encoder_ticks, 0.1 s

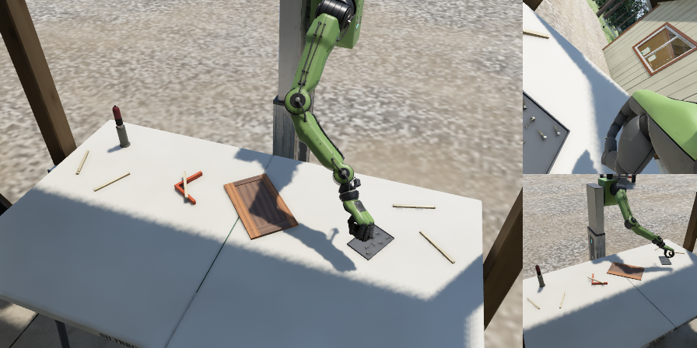R joints -13 51 63 -22 48, 360 -662 89, 2 -38 -92, 87 -45 20, 0, tips 17 40 106, 19 52 108, 7 44 69, -10 42 61. Torso joints 837. Base. Camera 468 -1661 1197, -31 69 -65, 91 41 -1
1896,2624,2765,1802,2597,0,17,40,106,19,52,108,7,44,69,-10,42,61,837,0,0,2048

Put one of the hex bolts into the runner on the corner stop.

1882,2643,2769,1839,2521,0,18,41,105,19,51,106,7,44,68,-10,42,61,837,0,0,2048
